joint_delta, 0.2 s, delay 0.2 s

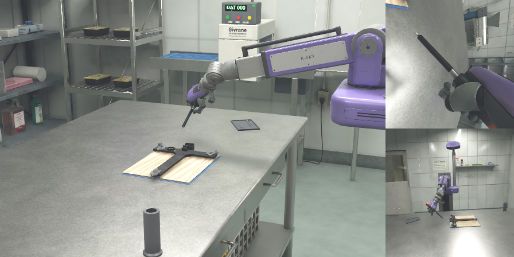R joints 5 76 85 -39 -40 -2, 703 -153 114, -2 -63 -78, 99 8 -9, 0, tips 36 65 102, 19 31 74, 5 29 74, -8 25 70, -20 27 71. Torso joints 684. Base. Camera -70 1789 652, 37 -89 -28, -92 -38 -1

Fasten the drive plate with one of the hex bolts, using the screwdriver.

R444513520423503423500t498502499i501499496m500500499r500503482l503500479 B500500500
